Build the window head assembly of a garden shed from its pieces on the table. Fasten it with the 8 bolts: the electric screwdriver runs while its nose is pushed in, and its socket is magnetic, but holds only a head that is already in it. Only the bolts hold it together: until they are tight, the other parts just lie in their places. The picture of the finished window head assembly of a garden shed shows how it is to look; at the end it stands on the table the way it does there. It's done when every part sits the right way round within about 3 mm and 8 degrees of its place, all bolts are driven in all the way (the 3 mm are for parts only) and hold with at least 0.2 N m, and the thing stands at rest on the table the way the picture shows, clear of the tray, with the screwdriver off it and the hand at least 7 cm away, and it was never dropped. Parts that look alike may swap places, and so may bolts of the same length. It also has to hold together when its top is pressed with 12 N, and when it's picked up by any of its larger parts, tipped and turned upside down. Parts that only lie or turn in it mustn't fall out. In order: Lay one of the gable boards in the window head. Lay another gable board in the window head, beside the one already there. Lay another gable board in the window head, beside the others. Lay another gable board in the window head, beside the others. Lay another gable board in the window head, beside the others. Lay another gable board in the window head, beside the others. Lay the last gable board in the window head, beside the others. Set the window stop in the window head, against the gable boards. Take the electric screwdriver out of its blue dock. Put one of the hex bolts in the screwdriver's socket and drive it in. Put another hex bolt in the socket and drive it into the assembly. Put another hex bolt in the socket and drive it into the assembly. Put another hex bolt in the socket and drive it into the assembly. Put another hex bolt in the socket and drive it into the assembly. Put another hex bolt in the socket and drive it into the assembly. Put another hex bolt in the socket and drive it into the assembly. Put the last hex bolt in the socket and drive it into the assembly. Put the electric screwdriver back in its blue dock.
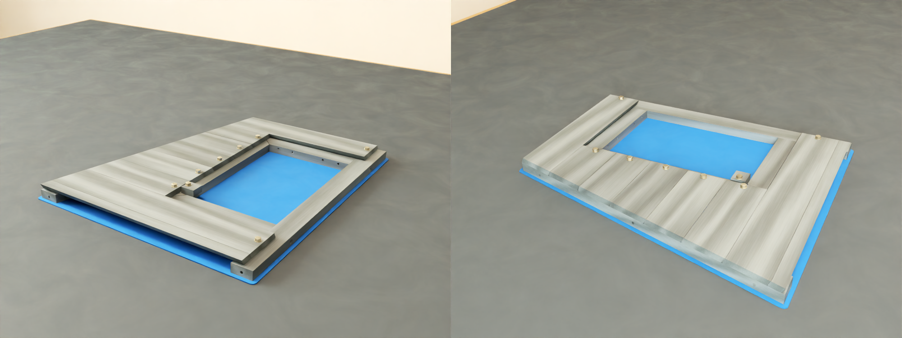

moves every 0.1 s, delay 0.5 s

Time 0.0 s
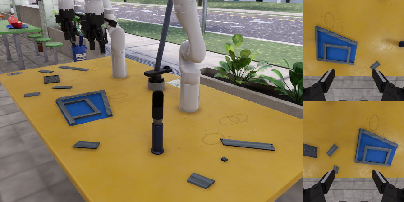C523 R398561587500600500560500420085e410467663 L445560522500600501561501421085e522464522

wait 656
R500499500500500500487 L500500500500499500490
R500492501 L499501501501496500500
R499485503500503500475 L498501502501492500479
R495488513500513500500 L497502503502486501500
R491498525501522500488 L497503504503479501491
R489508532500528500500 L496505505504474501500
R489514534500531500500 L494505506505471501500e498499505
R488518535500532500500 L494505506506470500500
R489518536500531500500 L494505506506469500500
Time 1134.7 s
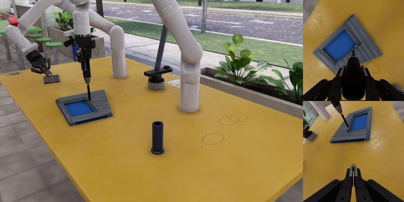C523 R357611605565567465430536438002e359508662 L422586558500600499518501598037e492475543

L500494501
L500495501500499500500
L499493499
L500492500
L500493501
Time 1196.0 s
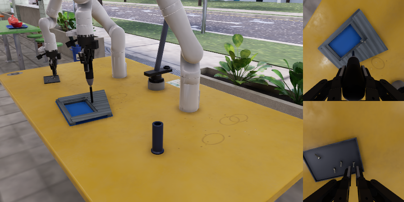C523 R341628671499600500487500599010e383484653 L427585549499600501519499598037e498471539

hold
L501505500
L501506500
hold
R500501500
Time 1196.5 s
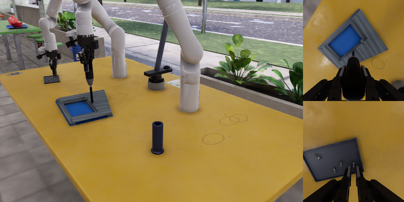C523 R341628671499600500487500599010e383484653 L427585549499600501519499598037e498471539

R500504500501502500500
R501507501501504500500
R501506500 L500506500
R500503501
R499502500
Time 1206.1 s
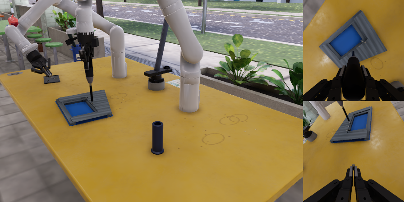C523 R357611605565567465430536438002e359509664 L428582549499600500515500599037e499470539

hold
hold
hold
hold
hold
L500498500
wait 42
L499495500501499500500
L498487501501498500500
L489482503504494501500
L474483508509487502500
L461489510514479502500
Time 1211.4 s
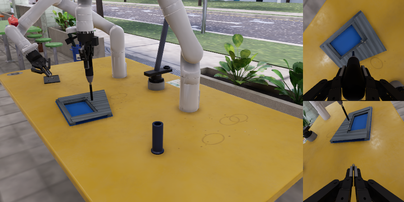C523 R357611605565567465430536438002e359509664 L427582549499600500515500599037e499470539

L452492513518475502500
L448492515520473500500
L447492515521473499500
L447493515521473497500
L447493514522474496500
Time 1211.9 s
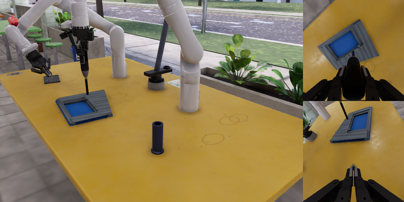C523 R357611605565567465430536438002e359509664 L418575552496599512496488599037e496473537

L449493514523476494500
L450493513522477493500
L456497515519481493500
L468504517514487495500
L479509516509492497500
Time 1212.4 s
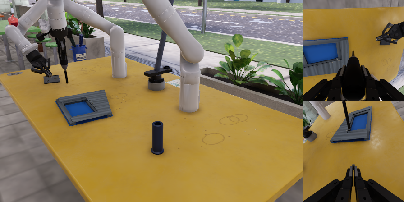C523 R357611605565567465430536438002e359509664 L390571560487589544450456575037e478486529

L488509514505496499500
L495506510
L499503504
hold
hold
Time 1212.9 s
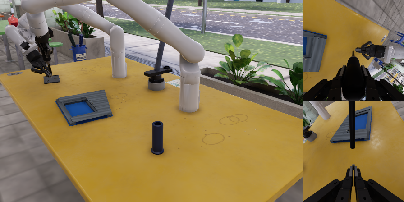C523 R357611605565567465430536438002e359509664 L370572568481575563426447541037e463503524

hold
hold
hold
hold
hold
hold
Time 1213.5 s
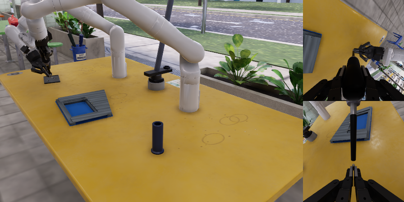C523 R357611605565567465430536438002e359509664 L369574570480574564426446540037e462504525

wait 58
L500499500
L500501501
L499503503
L499504504
R500499500 L500503503
L500501502
L499501502
L499501502
L500502501
L500501501
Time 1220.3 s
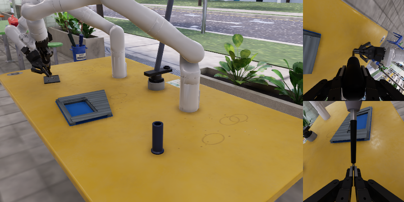C523 R357611605565567465430536438002e359509664 L369576571480574564426446540037e462505525

hold
hold
L500501501
hold
hold
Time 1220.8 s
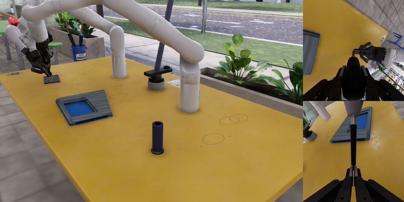C523 R357611606565567465430536438002e359509664 L368577572480574564426446540037e462505525

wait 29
L500500501500501501500
L500501502498507506500
L500501502497512511500
L500501502497514512500
L500501502497515512500
L500501502496515513500
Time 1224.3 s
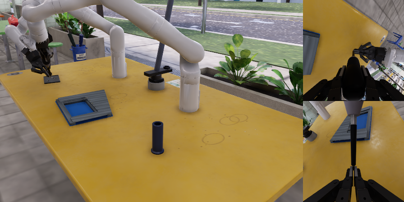C523 R357611606565567465430536438002e359509664 L368577572480574564426446540037e462505525

L500501502496515513500
L500501502496515512500
L500501502497514512500
L500501501497514513500
L500500500496515513500
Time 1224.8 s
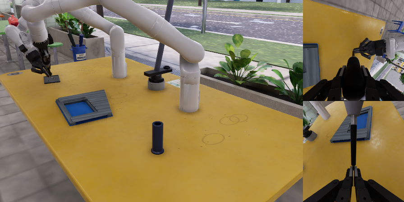C523 R357611606565567466430536438002e359509664 L368577573480574564452435560037e462505524

L500500501496515513500
L500500501496515512500
L500501501497514512500
L500501501497514512500
L500500500496515512500
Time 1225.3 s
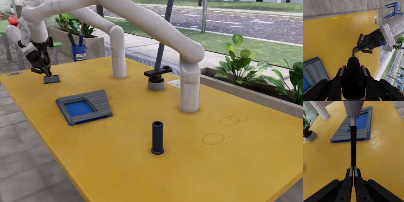C523 R357611606565567465430536438002e359509664 L368577573480574564486433573037e462506522

L500500501496513511500
L500500501499505505500
L500501500501498498500
hold
L500500501
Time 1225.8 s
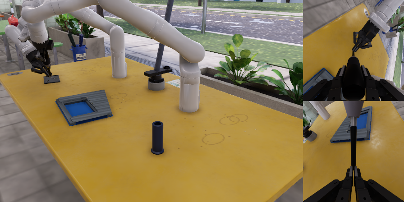C523 R357611606565567465430536438002e359509664 L368577573480573565522439576037e461507520

hold
hold
hold
hold
hold
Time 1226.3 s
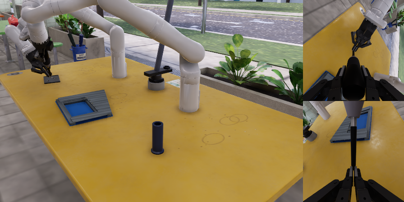C523 R357611606565567465430536438002e359509664 L368577573480573565526440576037e462507520

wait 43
R500500499499500500514
R500500499499500500505
hold
hold
L499497499
hold
R499500501 L500497499
R495495503 L502492494
R490491507502501500500 L506486488499500500500
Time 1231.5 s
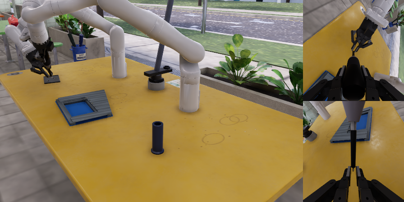C523 R357611605565567465430536438011e359509664 L368578573480574565525440576037e461507520

R485488514507506500500 L516485481496500499500
R483488520512511500500 L529488479492500497500
R487495525518516501500 L540494478489500496500
R494504525522520501500 L546497478486500496500
R499509525523523502500 L549501477485500495500
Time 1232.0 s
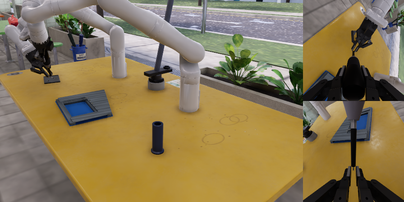C523 R356610606565567465430536438011e359509665 L369576572480574565525440576037e463506519

R498509526523525503500 L549501479484500495500
R497507526522526503500 L550500478484500495500
R499507525521526503500 L550500479484501495500
R498508526520527505500e524478486 L549501477484501494500
R498508525519527505500 L547500478485500494500
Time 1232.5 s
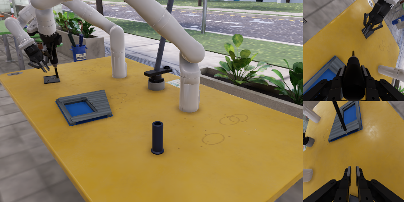C523 R350608618556577470417549472011e366499664 L387573560484585549522454586037e478487522

R497508526518528506500 L546499479485500495500
R497507526517529507500 L544500480486500495500
R498507525515529507500 L536506484488500496500
R498508526514530507500 L525512488491500497500
R499508526513530508500 L514515494
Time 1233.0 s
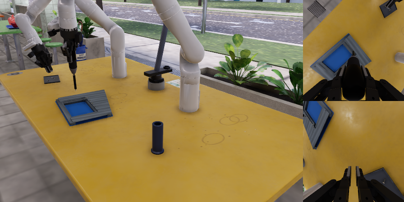C523 R350612631538590479417544534011e377487658 L413574548492597523520479596037e496473531

R499508525511530509500 L505513498498500499500
R498507524510529509500 L501507499
R498508523509527509500
R498511518506522508500
R499516513504516506500 L500499500
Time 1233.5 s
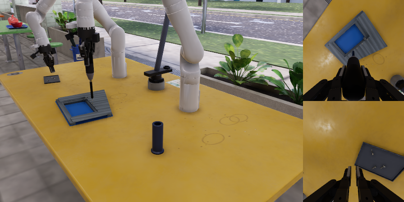C523 R348616646519598489447519583011e387481653 L432577540498600502519499598037e506468536

R500517507503509503500
R501514503
R500508501
hold
R500500499
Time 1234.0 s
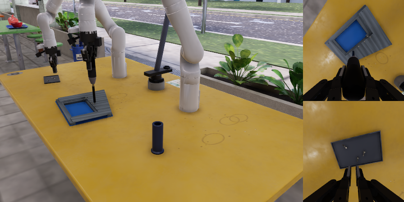C523 R347622657502600498491502600011e391479648 L433580539499600501518499598037e505468536

hold
hold
hold
hold
hold
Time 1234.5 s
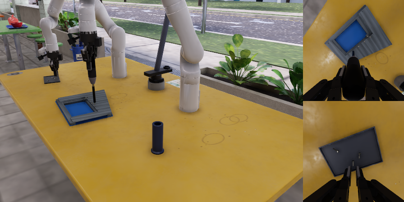C523 R348627658500600500496500600011e389481647 L433580539499600501519499598037e505468536

hold
hold
hold
hold
hold
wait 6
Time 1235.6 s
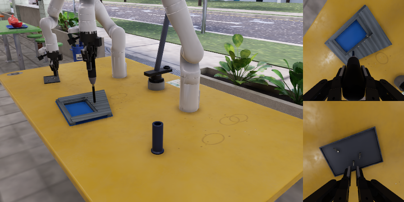C523 R348627658500600500496500600011e389481647 L433580539499600501518499598037e505468536

hold
hold
hold
hold
hold
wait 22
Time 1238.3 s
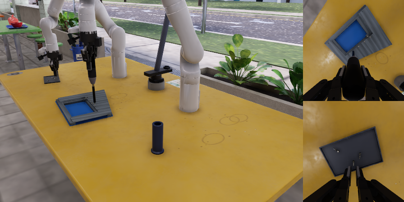C523 R348627658500600500496500600011e389481647 L433580539499600501518499598037e505468536

hold
hold
hold
hold
hold
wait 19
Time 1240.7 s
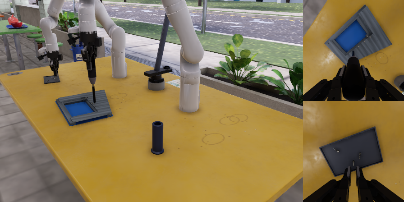C523 R348627658500600500496500600011e389481647 L433580539499600501518499598037e505468536

hold
hold
hold
hold
hold
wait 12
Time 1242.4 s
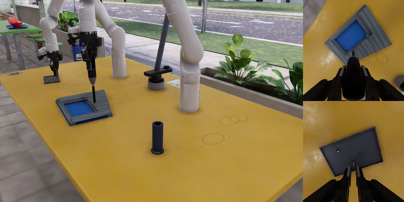C523 R348627658500600500496500600011e389481647 L433580539499600501518499598037e505468536

hold
hold
hold
hold
hold
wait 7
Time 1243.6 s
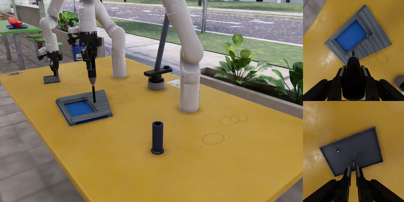C523 R348627658500600500496500600011e389481647 L433580539499600501518499598037e505468536

hold
hold
hold
hold
hold
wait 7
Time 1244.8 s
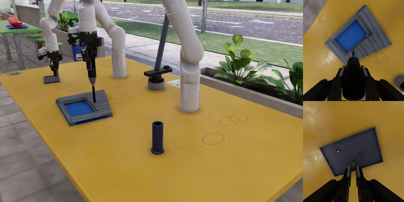C523 R348627658500600500496500600011e389481647 L433580539499600501518499598037e505468536

hold
hold
hold
hold
hold
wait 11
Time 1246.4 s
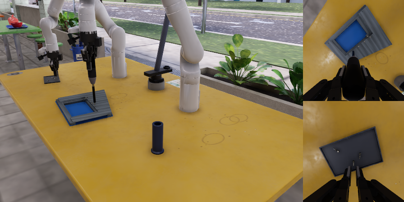C523 R348627658500600500496500600011e389481647 L433580539499600501518499598037e505468536

hold
hold
hold
hold
hold
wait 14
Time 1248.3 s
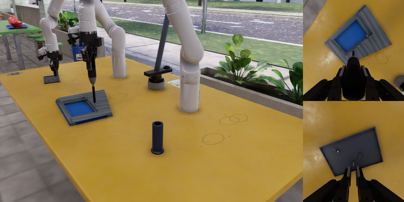C523 R348627658500600500496500600011e389481647 L433580539499600501518499598037e505468536

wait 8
R499502500500500501500
R497506500500499501500 L500499500
R496508500 L500500500
R496505500
R498503500 L500501500
R500503500 L500501501
R500503500 L500501501
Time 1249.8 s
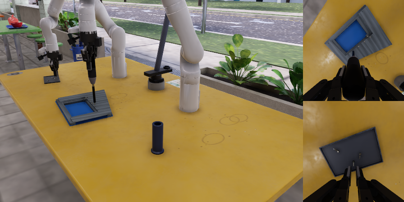C523 R347627658499600500496500600011e388481647 L433580539499600501518499598037e505468536

R500503500 L500501500
R500503500
R500503500 L500500500
R500502501 L500500500
hold
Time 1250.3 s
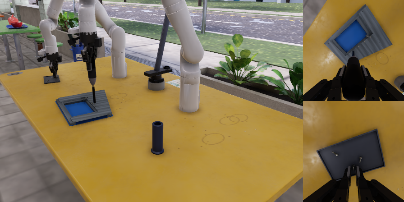C523 R346630658499600500495500600011e386483647 L433581539499600501518499598037e504468536

R500500500499499500496 L500501500
hold
R500499500500500500500
R500499499500500500504 L500499500
L500500500
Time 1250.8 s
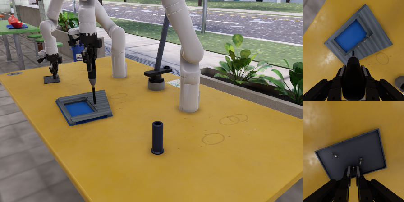C523 R346631658499600500495499600011e385484647 L433582539499600501518499598037e504468536

R499500500
R498500499
L500499500
R499501499
R499500499 L500500500
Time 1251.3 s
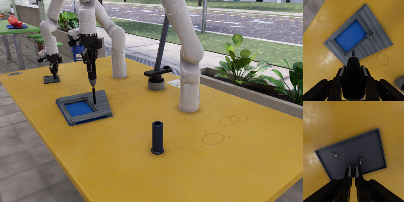C523 R346631658499600500494500600007e385483648 L433583539499600501518499598037e504468536

R498500499 L500501500
L500501500
R499500499500500500515 L500500500
R500500499500500500504 L500500500
L500501500
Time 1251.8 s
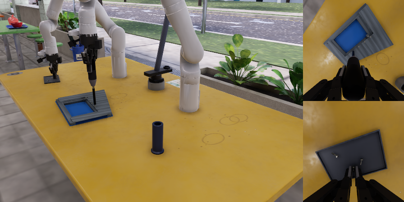C523 R345631658499600500494500600007e385484648 L433583539499600501518499598037e504468536

hold
R500498501 L500500500
R500494500
R501491500
R504493500
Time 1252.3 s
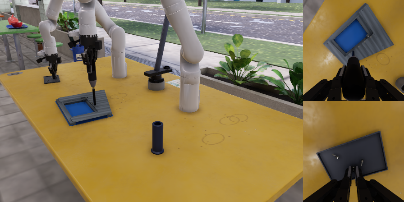C523 R345631657499600500494500600023e385484647 L433584539499600501518499598037e503469536

R505496501
R503498500
hold
hold
hold
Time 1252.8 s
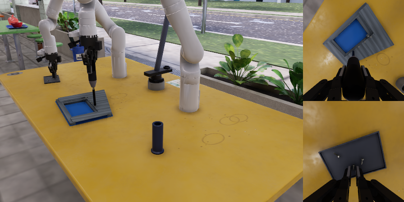C523 R345629657499600500494500600011e387482648 L433584539499600501518499598037e503469536

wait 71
L500500500
L500502500
L500503500
L500504500
L500504500
L500504500
L501504500
hold
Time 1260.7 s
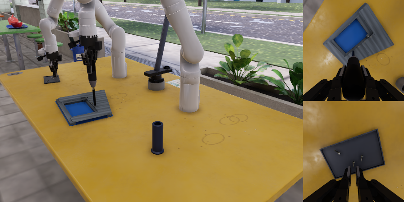C523 R346628657499600500494500600011e388482648 L433585539499600501518499598037e503469536

hold
hold
hold
L500504500
hold
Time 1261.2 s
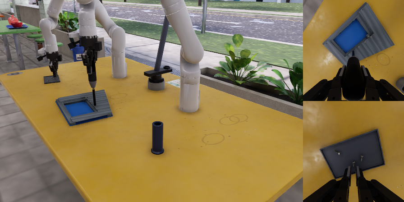C523 R346628657499600500494500600011e388482648 L433585539499600501518499598037e503469536

L500504500
L501505500
R500501500500501500500
R500504500501503500500
R500506500501504500500
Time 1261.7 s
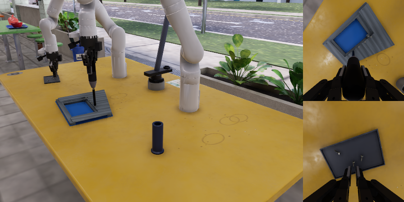C523 R346628657499600500494500600011e388482648 L433585539499600501518499598037e503469536

R500505499 L500504500
R500504500 L500505500
R500503500e498502497
R500503501
R500503499
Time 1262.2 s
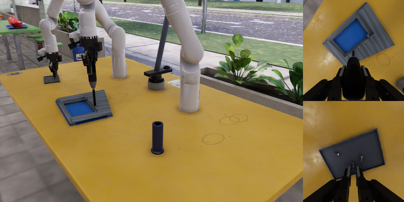C523 R346629657499600501498499600011e387482647 L433585539499600501518499598037e503469536

R500503500 L501505500
R500503500
hold
hold
R500502500500500500497
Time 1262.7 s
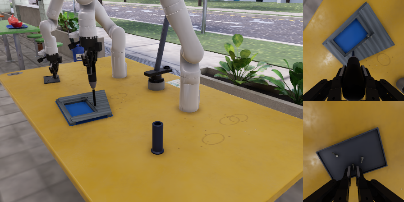C523 R346631657499600501498499600011e386484646 L433586539499600501518499598037e502469536

L500505500
hold
hold
R501501501500500500497
L501505500
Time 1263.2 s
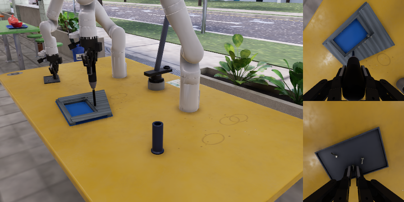C523 R346632657499600501498499600011e385484646 L433586539499600501518499598037e503469536

hold
R500501500
hold
hold
L500505500
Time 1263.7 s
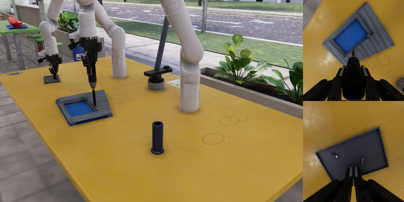C523 R346632657499600500498500600002e385484646 L433586540499600501518499598037e502469536

hold
hold
L501505500
hold
hold
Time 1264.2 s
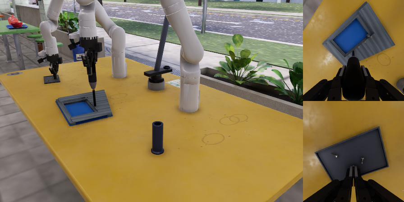C523 R346632657499600500498500600002e385484646 L433586540499600501518499598037e502469536

hold
hold
hold
hold
L501505500
